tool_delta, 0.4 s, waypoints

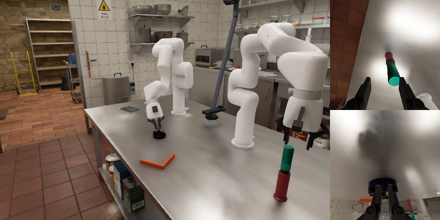R -58 533 1308, 22 80 -56, 96 -8 26, 13. L 443 330 660, 0 100 0, -78 0 63, 56. Camera 584, -1 31 95, 100 2 0

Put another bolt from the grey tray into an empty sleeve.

R501499502500500500487 L500500500
